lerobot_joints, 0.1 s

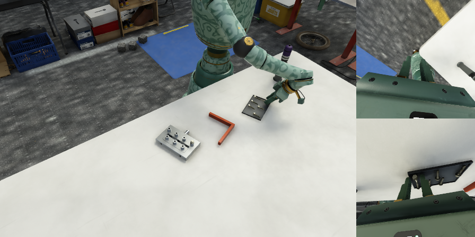R joints 66 20 -78 49 120 -126 61, 472 -230 22, -49 -10 -86, 21 -98 0, 24. L joints 58 69 -39 119 137 -139 113, 400 361 267, 0 0 -100, 30 -95 -1, 24. Torso joints 335. Base. Camera 758 -1227 911, -45 51 -74, 75 66 0
{"right_j1.pos": 66.0, "right_j2.pos": 19.8, "right_j3.pos": -78.0, "right_j4.pos": 49.0, "right_j5.pos": 120.3, "right_j6.pos": -125.5, "right_j7.pos": 61.3, "right_grip.pos": 22, "left_j1.pos": 57.8, "left_j2.pos": 68.7, "left_j3.pos": -39.3, "left_j4.pos": 118.6, "left_j5.pos": 137.3, "left_j6.pos": -138.6, "left_j7.pos": 113.1, "left_grip.pos": 22, "t1.pos": 334.7, "forward.pos": 0.0, "left.pos": 0.0, "turn_left.pos": 0.0}

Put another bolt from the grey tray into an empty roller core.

{"right_j1.pos": 66.0, "right_j2.pos": 19.6, "right_j3.pos": -78.0, "right_j4.pos": 48.6, "right_j5.pos": 120.2, "right_j6.pos": -125.5, "right_j7.pos": 61.1, "right_grip.pos": 0, "left_j1.pos": 57.8, "left_j2.pos": 68.7, "left_j3.pos": -39.4, "left_j4.pos": 118.5, "left_j5.pos": 137.3, "left_j6.pos": -138.6, "left_j7.pos": 113.1, "left_grip.pos": 22, "t1.pos": 334.7, "forward.pos": 0.0, "left.pos": 0.0, "turn_left.pos": 0.0}
